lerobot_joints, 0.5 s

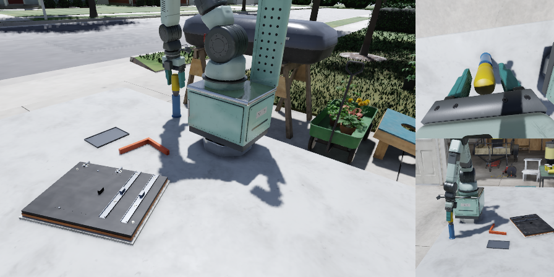R joints 83 28 -17 140 5 12 -106, -66 -340 163, -12 -1 -99, -7 100 0, 62. Camera 778 489 527, -70 -53 -48, -61 79 3
{"j1.pos": 82.6, "j2.pos": 27.6, "j3.pos": -16.8, "j4.pos": 139.7, "j5.pos": 4.7, "j6.pos": 11.8, "j7.pos": -105.9, "grip.pos": 66}

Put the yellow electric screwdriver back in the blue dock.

{"j1.pos": 76.6, "j2.pos": 16.2, "j3.pos": -23.5, "j4.pos": 138.6, "j5.pos": -0.7, "j6.pos": 24.3, "j7.pos": -102.4, "grip.pos": 66}
